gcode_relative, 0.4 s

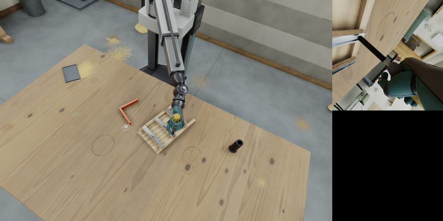R 752 473 144, 95 -30 -12, 27 94 -20, 0, tips 36 64 103, 19 31 74, 6 29 74, -8 26 68, -20 27 68. Base. Camera 1121 610 943, -50 -21 -84, -49 87 7

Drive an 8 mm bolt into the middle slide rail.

M100 (index) -1.6 0.0 0.0
M100 (ring) -1.4 0.1 0.0
